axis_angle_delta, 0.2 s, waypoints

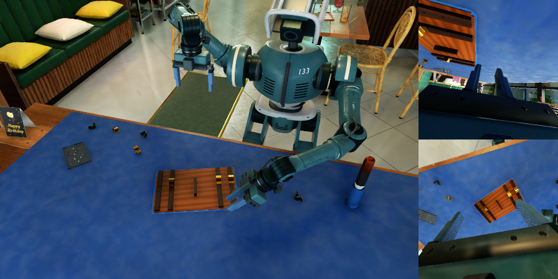R 383 -292 1117, 0 0 -100, 0 100 0, 110. L 639 -84 855, 25 -67 -69, 94 35 0, 30. Base. Camera 1258 72 1663, -72 -26 -64, -32 95 -3

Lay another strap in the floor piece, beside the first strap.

right position: -0.3 -0.6 -0.5; rotation: -0.07 -0.24 -0.97 4.2; gripper: 7.1
left position: 0.0 -0.1 0.0; rotation: 0.29 0.92 0.28 0.1
base: -0.1 0.0 0.0
